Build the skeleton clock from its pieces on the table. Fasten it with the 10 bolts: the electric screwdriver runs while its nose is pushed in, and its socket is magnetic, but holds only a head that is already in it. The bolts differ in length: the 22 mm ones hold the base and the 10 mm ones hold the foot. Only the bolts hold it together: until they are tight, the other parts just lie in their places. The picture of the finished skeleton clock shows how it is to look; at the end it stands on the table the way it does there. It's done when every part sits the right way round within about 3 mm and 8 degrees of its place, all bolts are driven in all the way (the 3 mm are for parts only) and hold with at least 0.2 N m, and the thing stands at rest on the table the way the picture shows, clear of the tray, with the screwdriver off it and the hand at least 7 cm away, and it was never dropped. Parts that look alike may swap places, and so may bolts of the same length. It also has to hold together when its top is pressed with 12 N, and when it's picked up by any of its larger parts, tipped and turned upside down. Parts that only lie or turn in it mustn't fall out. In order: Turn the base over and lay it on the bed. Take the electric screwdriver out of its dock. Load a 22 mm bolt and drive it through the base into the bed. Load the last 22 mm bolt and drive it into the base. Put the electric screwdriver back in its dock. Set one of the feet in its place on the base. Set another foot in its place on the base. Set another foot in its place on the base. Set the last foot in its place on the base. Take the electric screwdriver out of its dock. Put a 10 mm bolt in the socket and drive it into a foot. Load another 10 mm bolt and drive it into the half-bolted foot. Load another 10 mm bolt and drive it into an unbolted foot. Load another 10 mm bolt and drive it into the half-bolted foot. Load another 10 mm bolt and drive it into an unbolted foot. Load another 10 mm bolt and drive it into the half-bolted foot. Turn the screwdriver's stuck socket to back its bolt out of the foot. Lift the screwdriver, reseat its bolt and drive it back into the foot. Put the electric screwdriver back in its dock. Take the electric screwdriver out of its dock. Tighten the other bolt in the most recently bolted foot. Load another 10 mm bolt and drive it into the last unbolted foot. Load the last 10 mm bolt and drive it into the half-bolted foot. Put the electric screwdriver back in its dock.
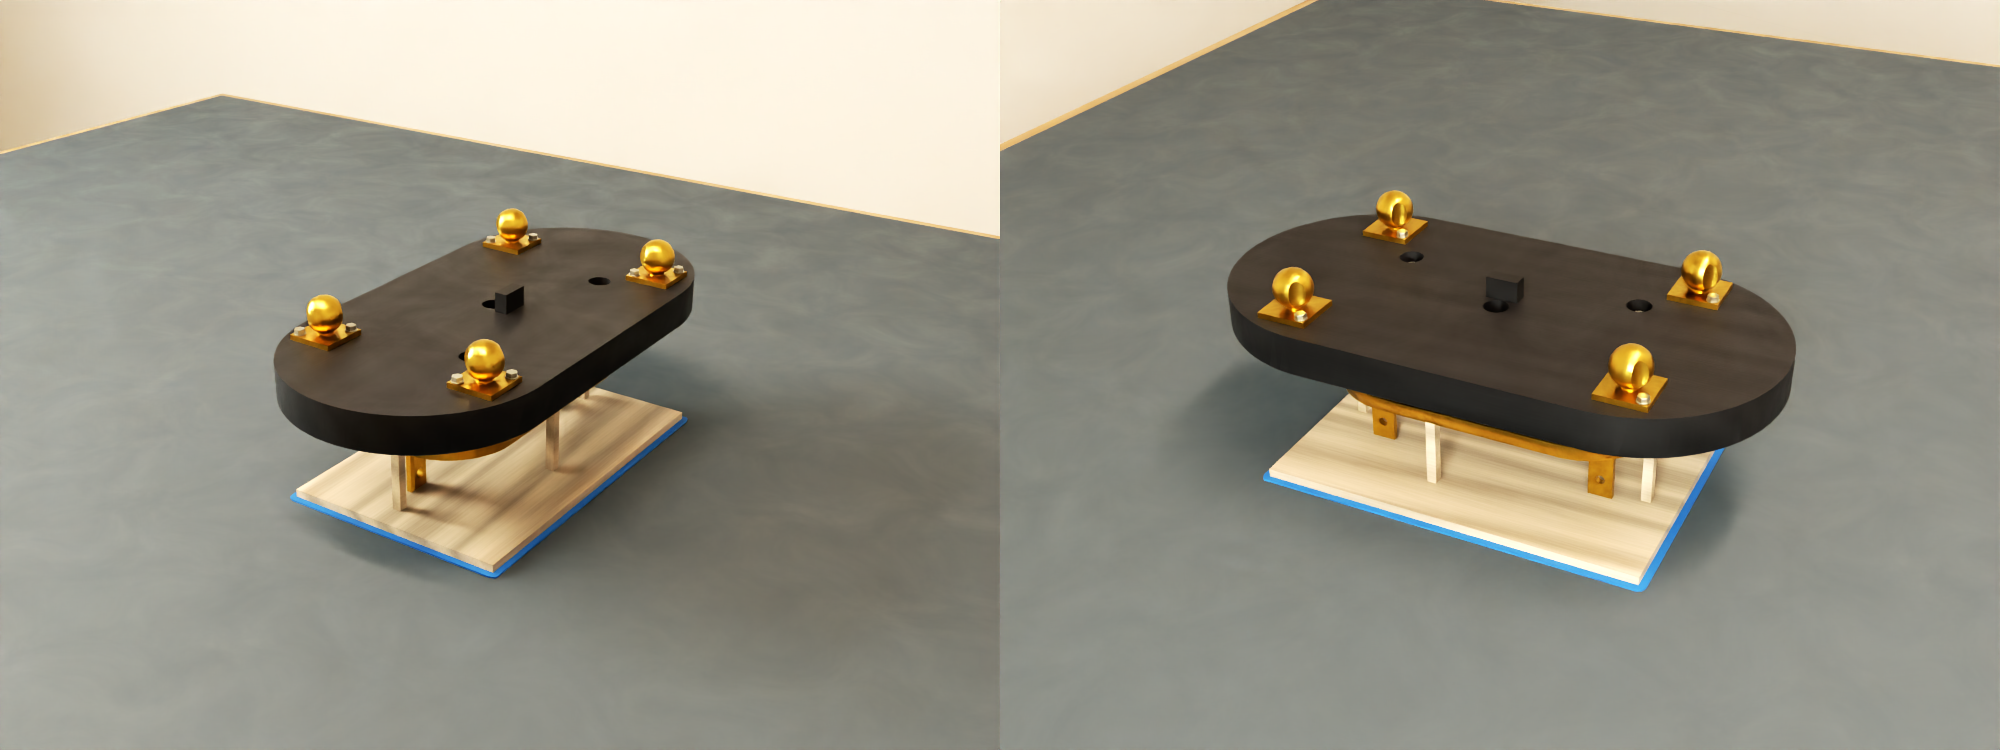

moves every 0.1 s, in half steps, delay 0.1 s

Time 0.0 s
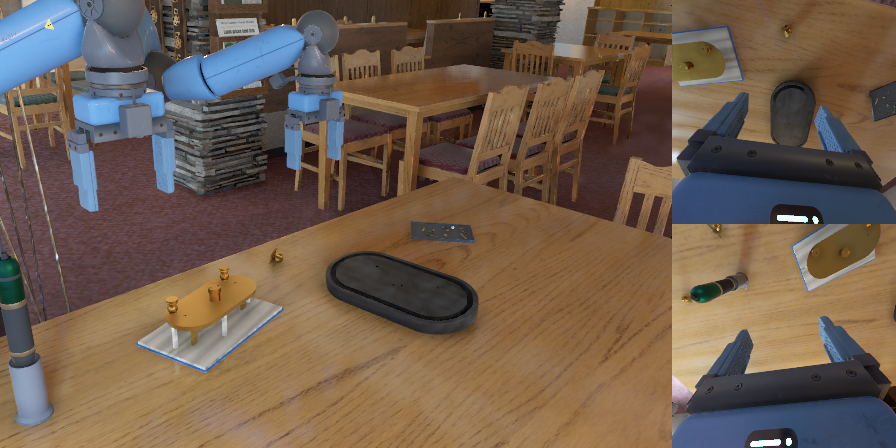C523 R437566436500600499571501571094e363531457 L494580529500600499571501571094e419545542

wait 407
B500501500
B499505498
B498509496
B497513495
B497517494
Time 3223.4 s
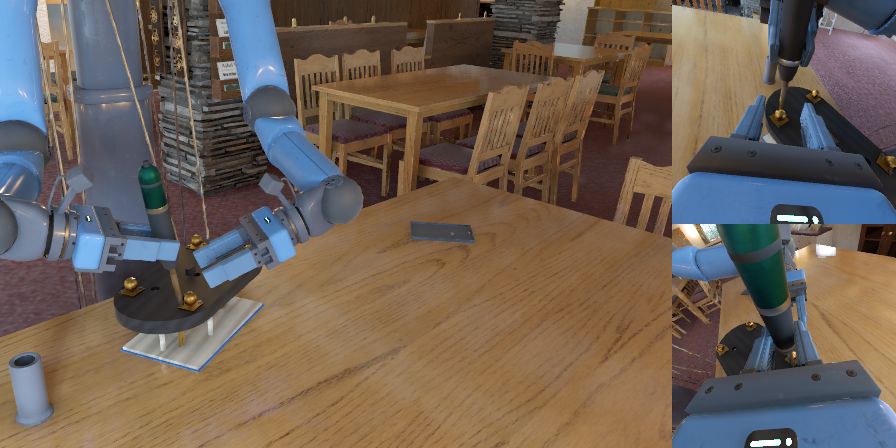C523 R446588449584529546546509412029e372569498 L454600455414536465460494591050e471560545

hold
hold
hold
hold
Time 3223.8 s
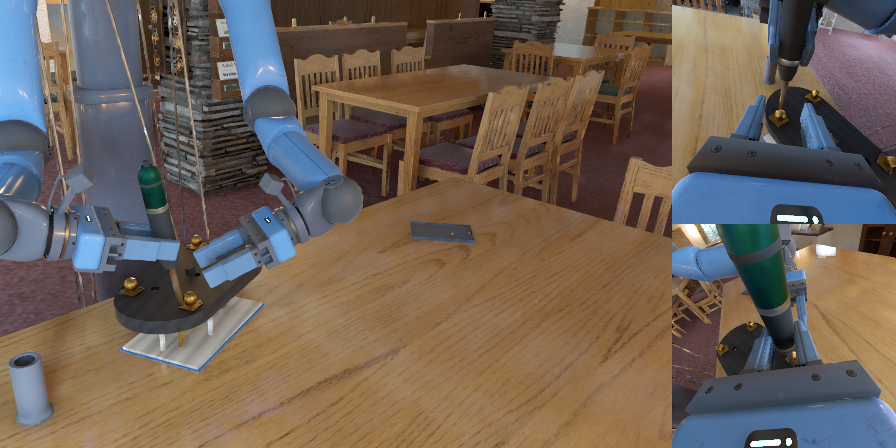C523 R446588449584528547546510412029e372569498 L454600455414536465460494591050e471560545

hold
hold
hold
hold
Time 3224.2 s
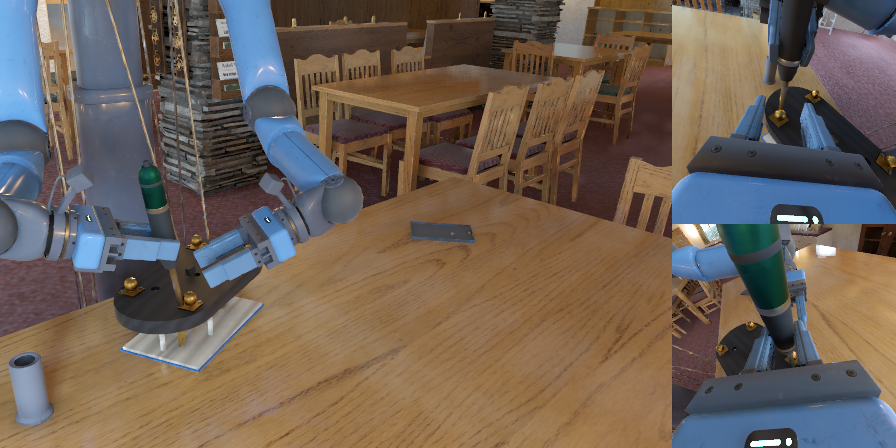C523 R446588449584528546546510412029e372569498 L454600455414536465460494592050e471560545

hold
hold
hold
hold
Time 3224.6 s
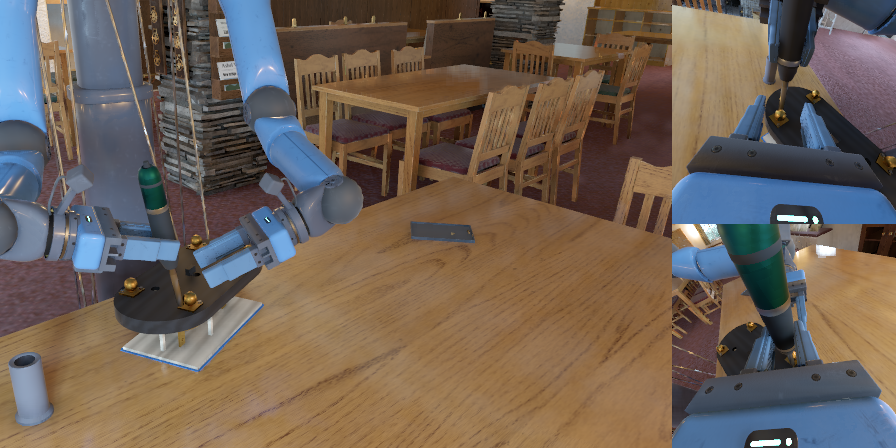C523 R446588449584528547546510412029e372569498 L454600455414536465460494591050e471560545

hold
hold
hold
hold
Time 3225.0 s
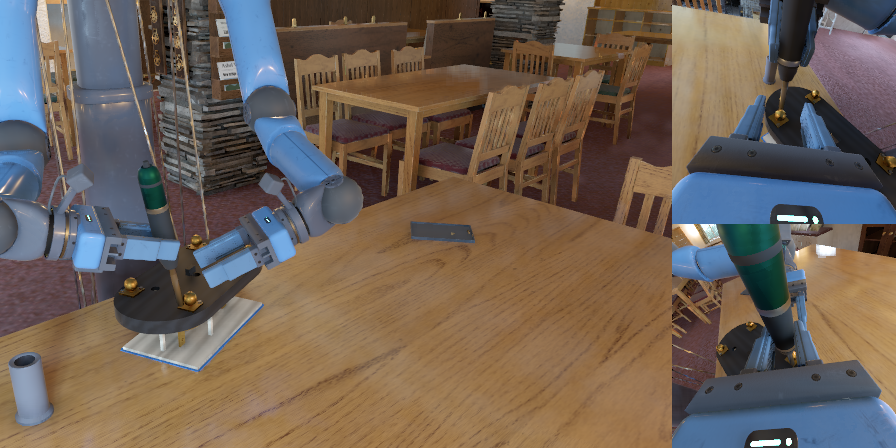C523 R446588449584528546545509411029e372569498 L454600455414536465460494591050e471560545

hold
hold
hold
hold
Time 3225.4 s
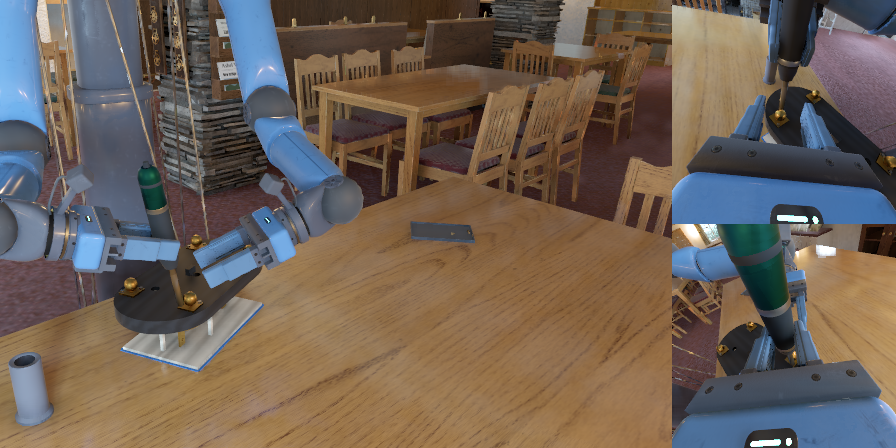C523 R446588449584528547546510412030e372569498 L454600455414536465460494591050e471560545

R500500500500500500500
hold
hold
hold
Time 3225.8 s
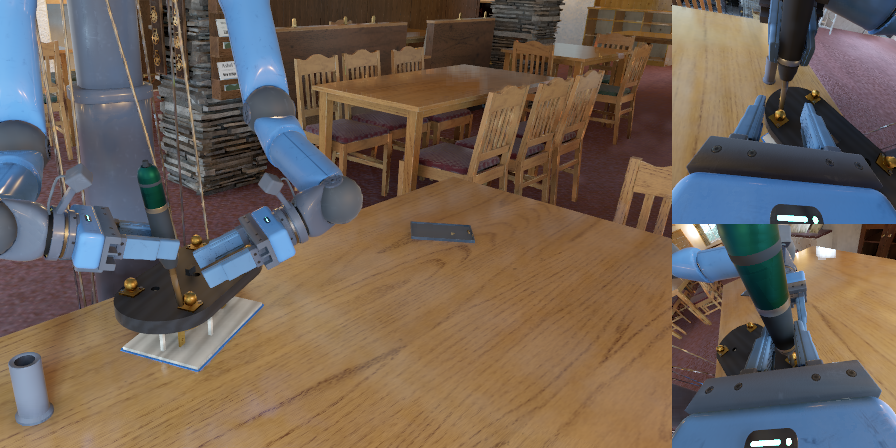C523 R446587449584527547546509412029e372569498 L454600455414536465460494592050e471560545

hold
R498500500
hold
hold
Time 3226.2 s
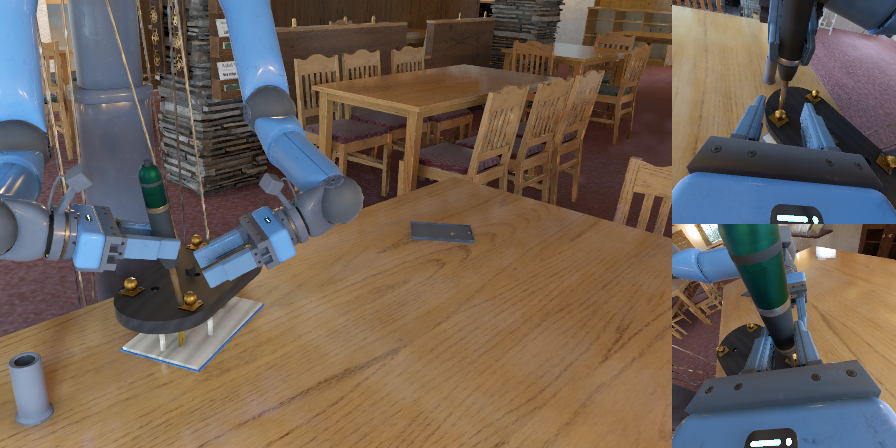C523 R446587449584527547546509412029e372569498 L454600455414536465460494591050e471560545

hold
hold
hold
hold
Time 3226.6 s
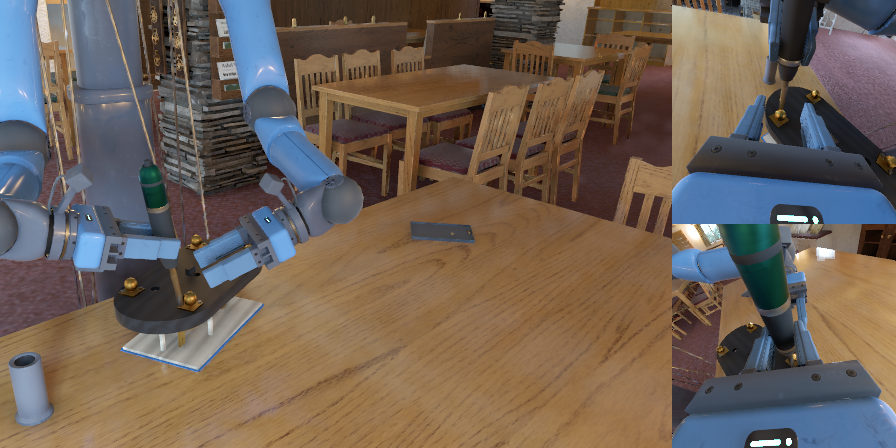C523 R446587449584527546546509412029e372569498 L454600455414536465460494591050e471560545

hold
hold
hold
hold
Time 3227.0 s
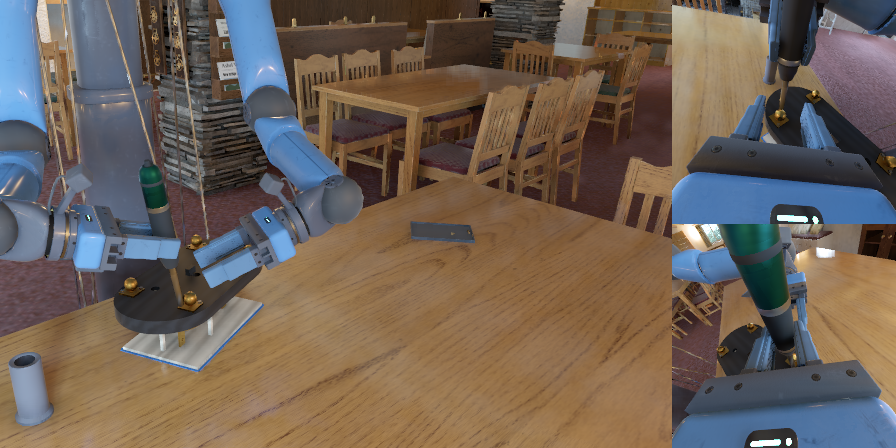C523 R446587449584527547546509412029e372569498 L454600455414536465460494591050e471560545

hold
R498504498
hold
R498502498
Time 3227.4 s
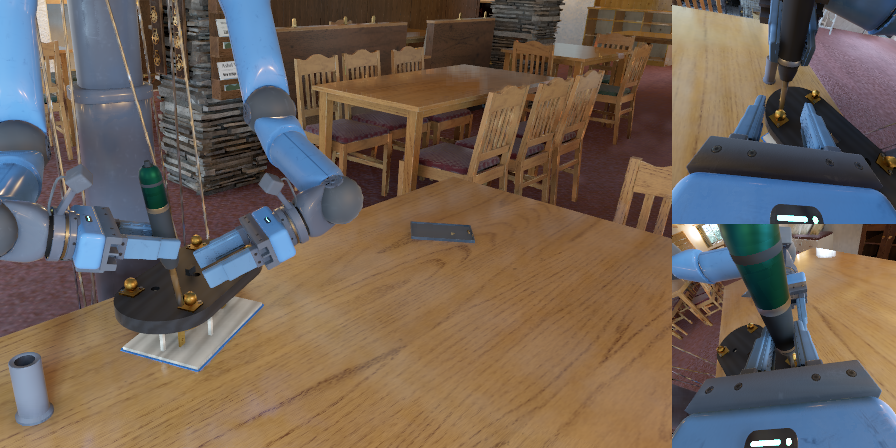C523 R446587449584527547546509412029e372569498 L454600455414536465460494591050e471560545

hold
hold
hold
hold
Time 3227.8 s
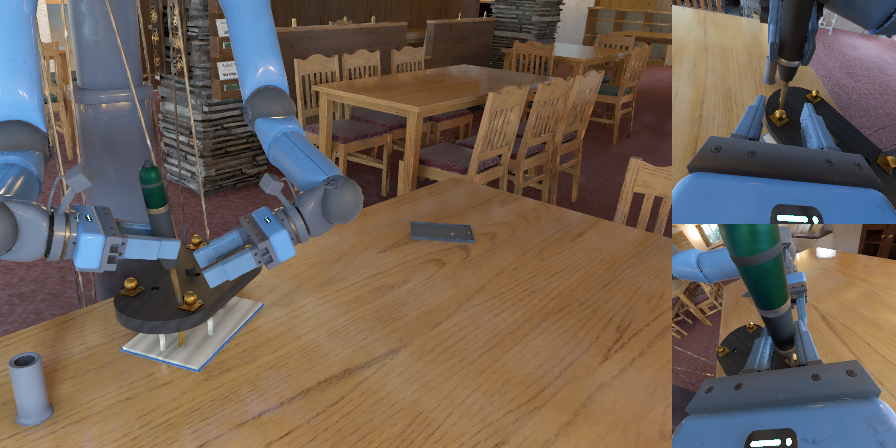C523 R446587449584527547546510412029e372569498 L454600455414536465460494592050e471560545

hold
hold
hold
hold
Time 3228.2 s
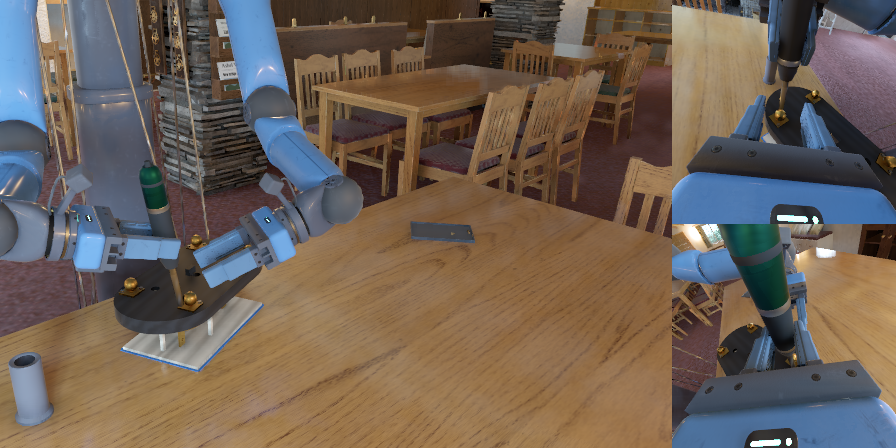C523 R446587449584526547546510412029e372569498 L454600455414536465460494591050e471560545

hold
hold
hold
hold
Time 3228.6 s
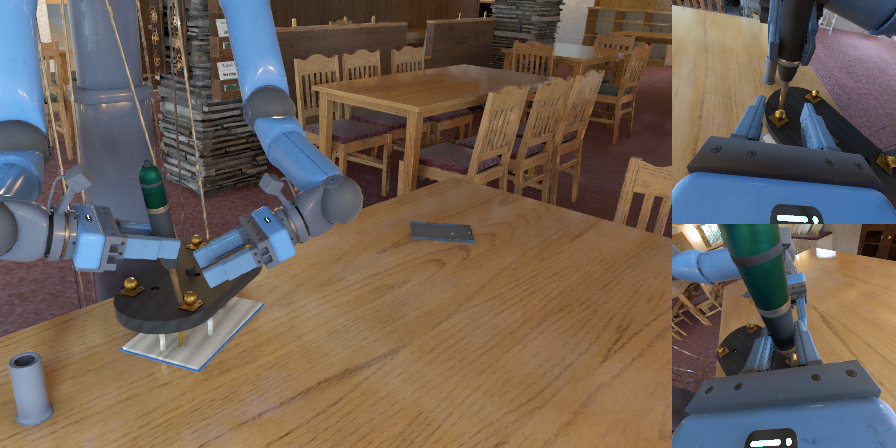C523 R446587449584526547546509412030e372569498 L454600455414536465460494591050e471560545

hold
hold
hold
hold
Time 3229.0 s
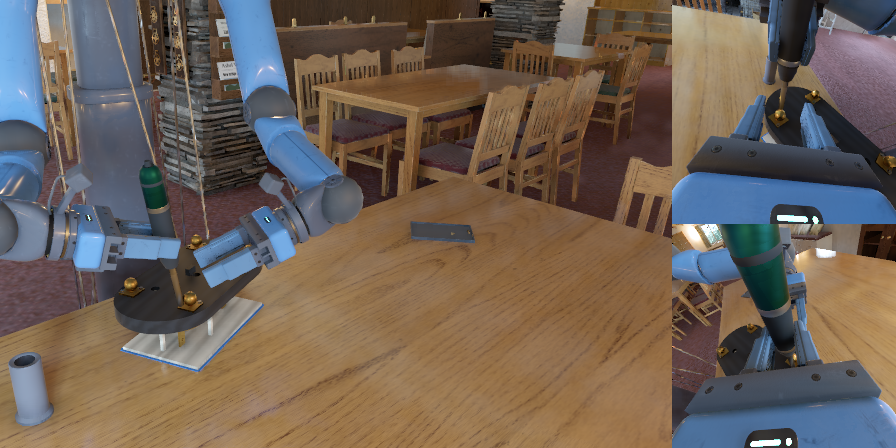C523 R446587449585526546546509412029e372569498 L454600455414536465460494591050e471560545

hold
hold
hold
hold
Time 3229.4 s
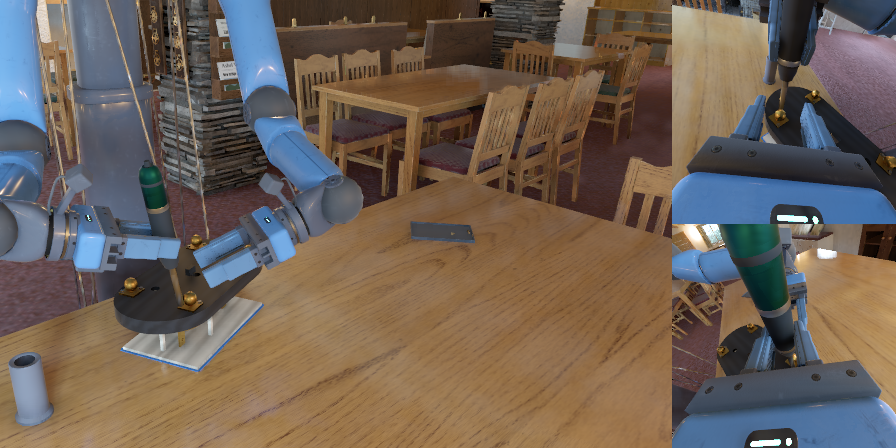C523 R446587449584526547546510412029e372569498 L454600455414536465460494591050e471560545

hold
hold
hold
hold
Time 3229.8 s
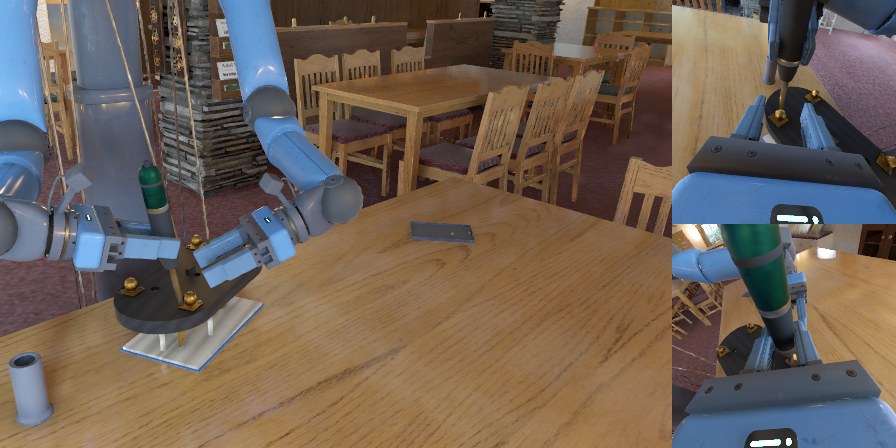C523 R446587449584527546546509412029e372569498 L454600455414536465460494591050e471560545

hold
hold
hold
hold
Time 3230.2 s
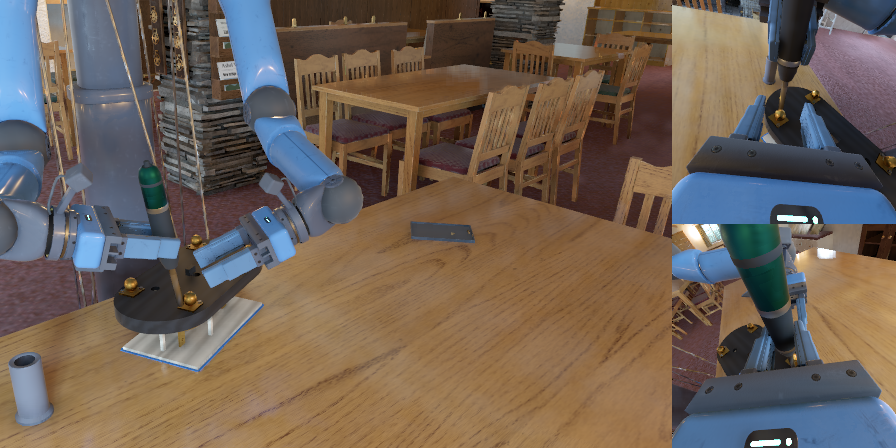C523 R446587449584527547546509412029e372569498 L454600455414536465460494591050e471560545

hold
hold
hold
hold
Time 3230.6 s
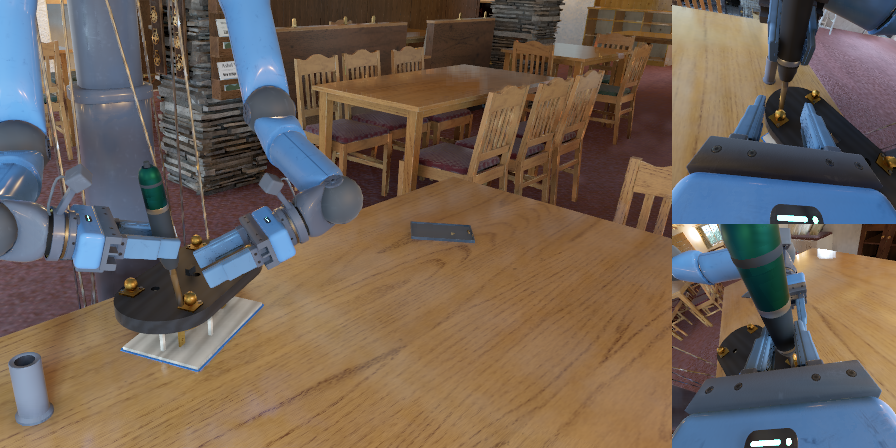C523 R446587449585526546546510412029e372569498 L454600455414536465460494591050e471560545

hold
hold
hold
hold
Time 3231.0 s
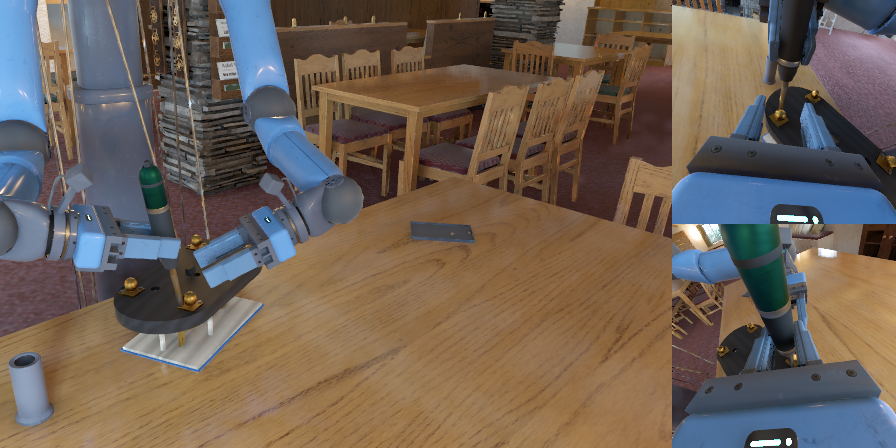C523 R446587449584527547546509412029e372569498 L454600455414536465460494591050e471560545

hold
hold
hold
hold
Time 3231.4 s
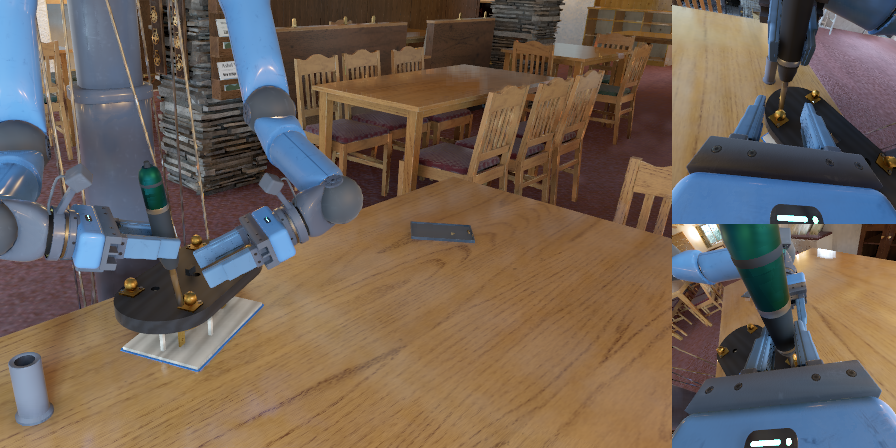C523 R446587449585526547546510412029e372569498 L454600455414536465460494592050e471560545

hold
hold
hold
hold
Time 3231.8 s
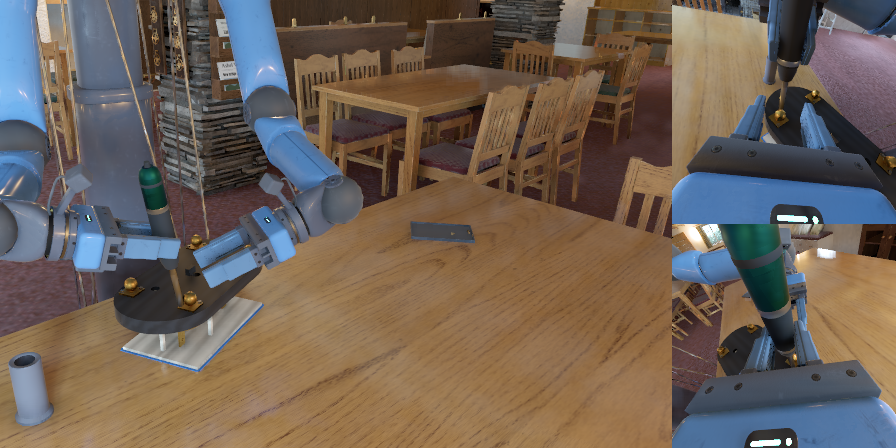C523 R446587449584526547546510412029e372569498 L454600455414536465460494591050e471560545

hold
hold
hold
hold
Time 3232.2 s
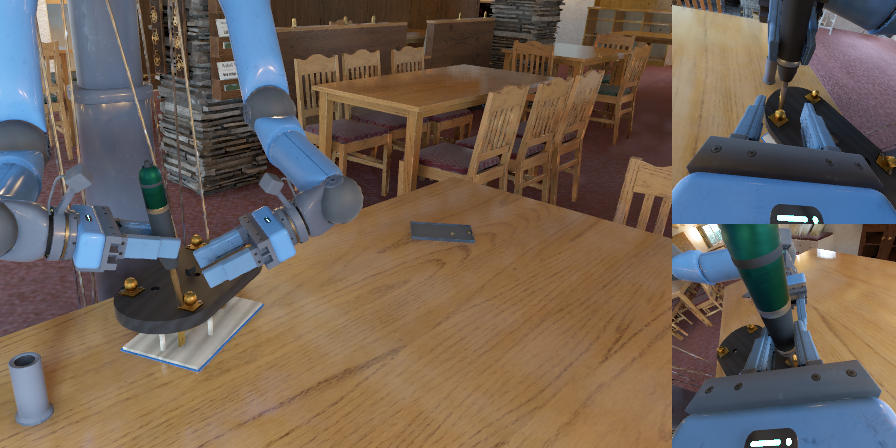C523 R446587449584526547546509412029e372569498 L454600455414536465460494591050e471560545

hold
hold
hold
hold
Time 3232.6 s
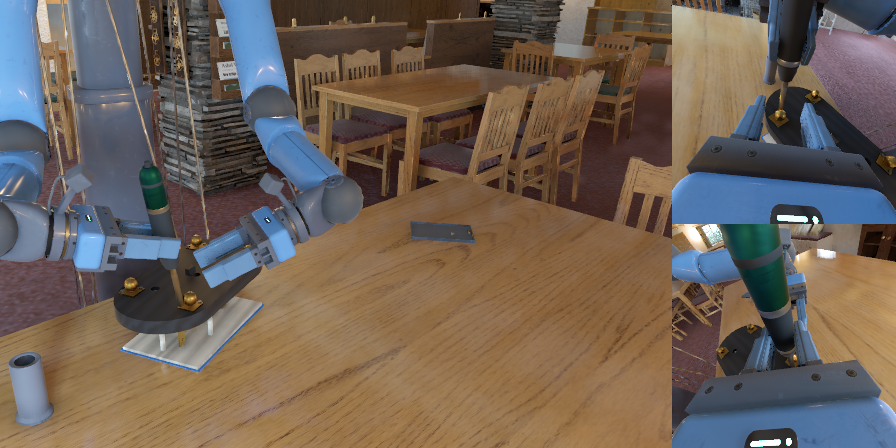C523 R446587449585526547546509412029e372569498 L454600455414536465460494591050e471560545

hold
hold
hold
hold
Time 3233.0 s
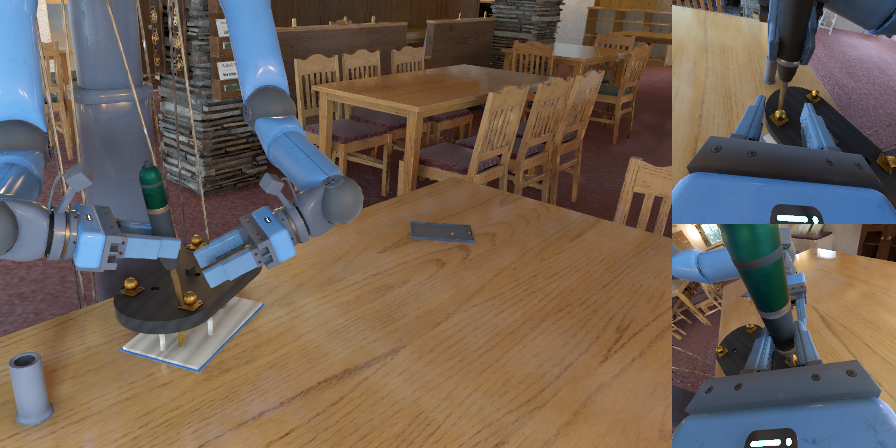C523 R446587449584526547546509412029e372569498 L454600455414536465460494591050e471560545

hold
hold
R496504501
hold
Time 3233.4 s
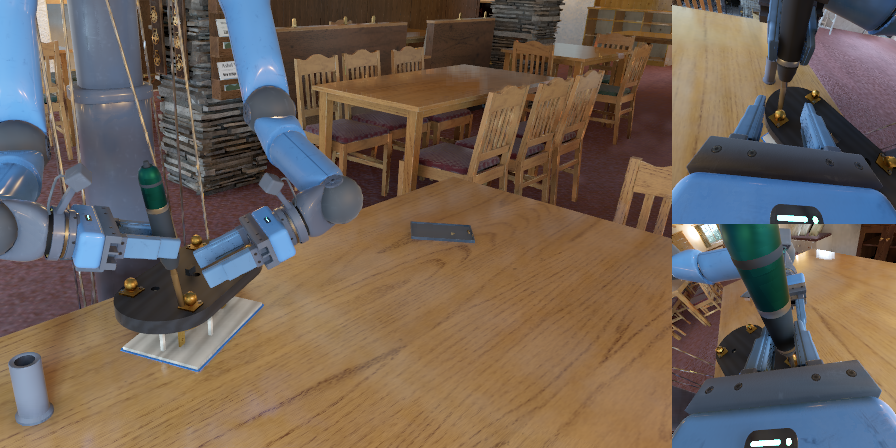C523 R446587449585526546546508411029e372569498 L454600455414536465460494592050e471560545

hold
hold
hold
hold
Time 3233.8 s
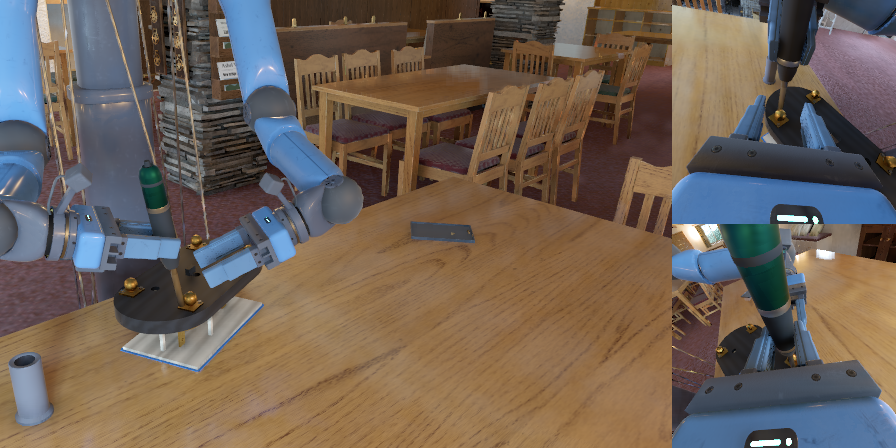C523 R446587449585526546546509411029e372569498 L454600455414536465460494591050e471560545

hold
hold
hold
hold
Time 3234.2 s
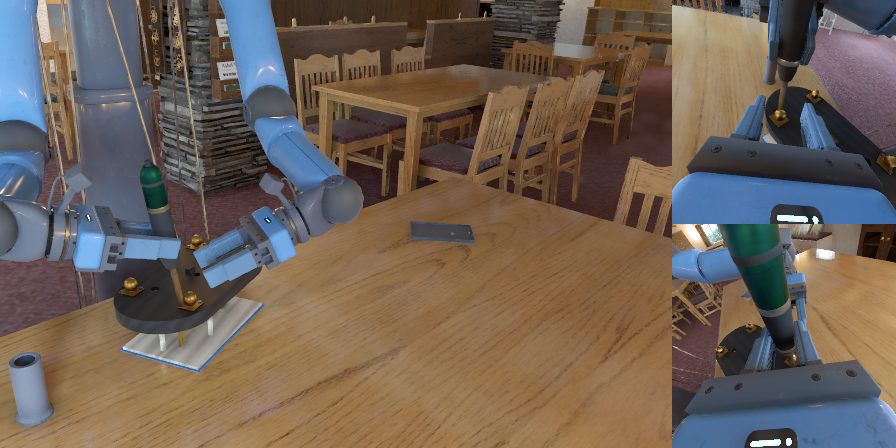C523 R446587449584526547546509412029e372569498 L454600455414536465460494591050e471560545

hold
hold
hold
hold
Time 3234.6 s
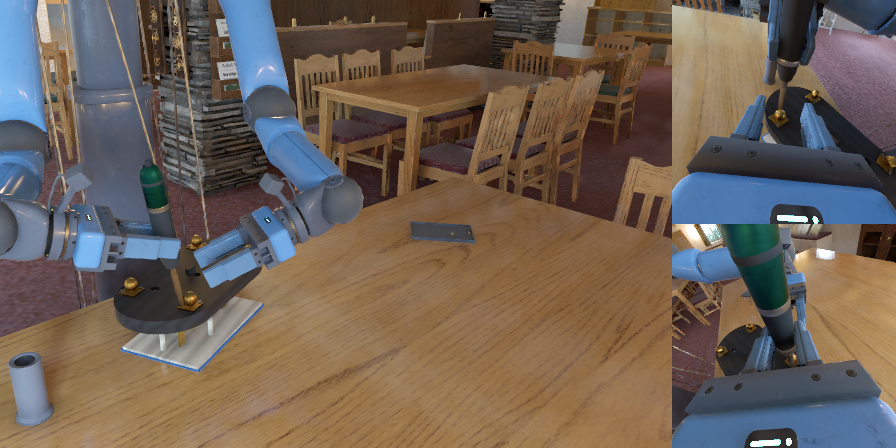C523 R446587449585527546546508411029e372569498 L454600455414536465460494591050e471560545

hold
hold
hold
hold
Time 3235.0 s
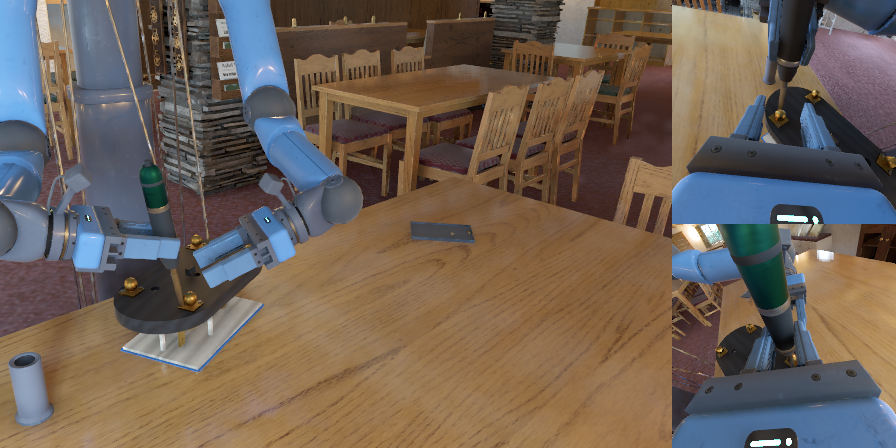C523 R446587449585526546545509411029e372569498 L454600455414536465460494591050e471560545

hold
hold
hold
hold
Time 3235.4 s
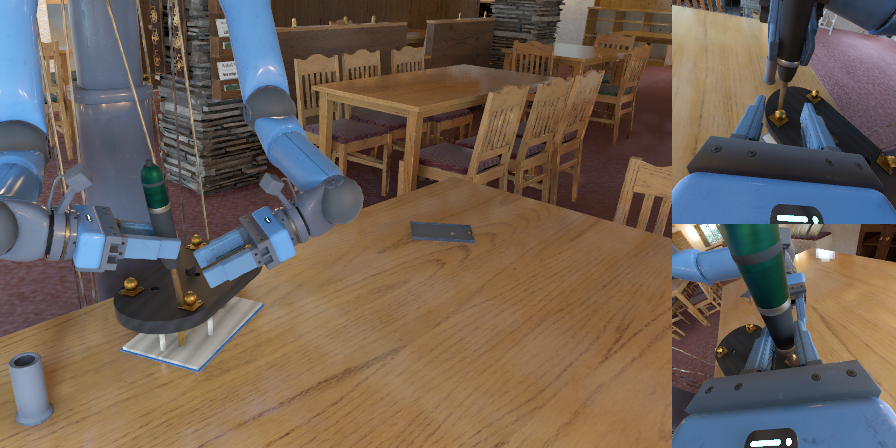C523 R446587449585527546546508411029e372569498 L454600455414536465460494591050e471560545

hold
hold
hold
hold
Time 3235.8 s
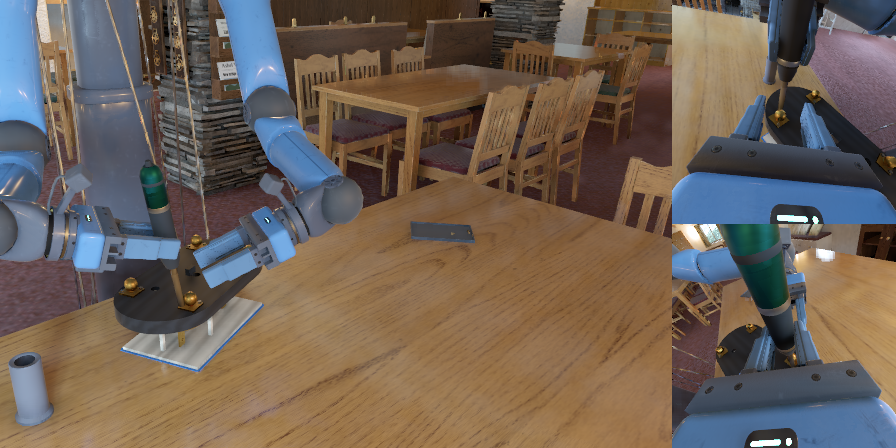C523 R446587449585527546546509411029e372569498 L454600455414536465460494591050e471560545

hold
hold
hold
hold
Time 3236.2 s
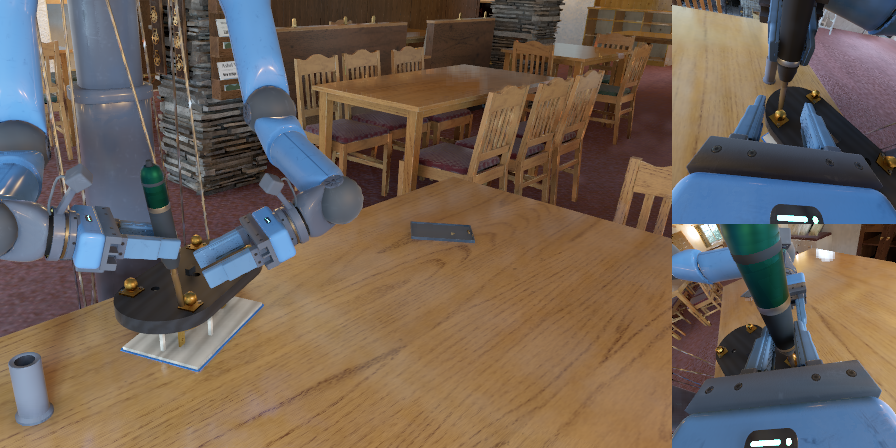C523 R446587449585527546546509411029e372569498 L454600455414536465460494591050e471560545

hold
hold
hold
hold
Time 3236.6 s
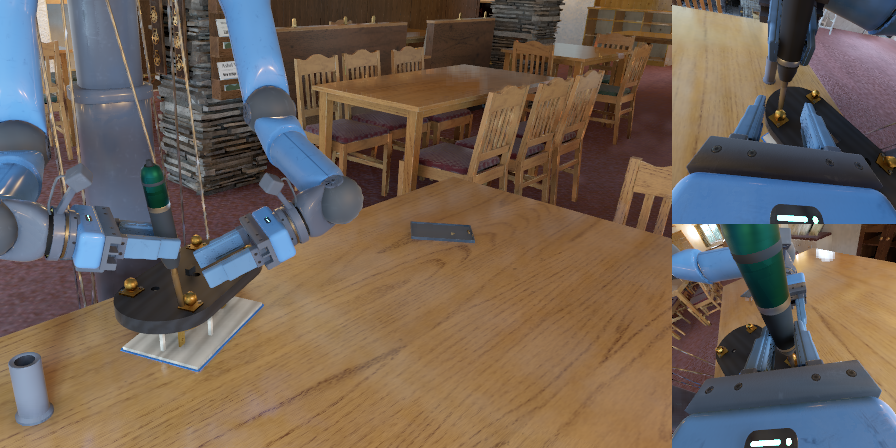C523 R446587449585526546546509411030e372569498 L454600455414536465460494591050e471560545

hold
hold
hold
hold
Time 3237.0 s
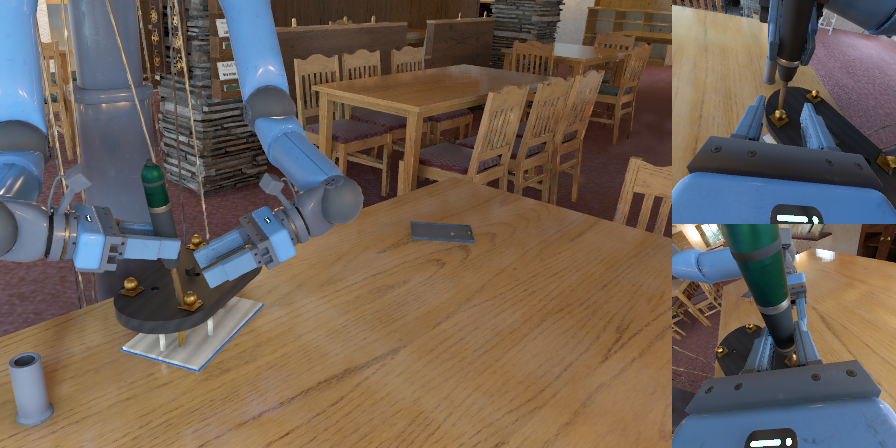C523 R446587449585527546546509412029e372569498 L454600455414536465460494591050e471560545

hold
hold
hold
R496504501
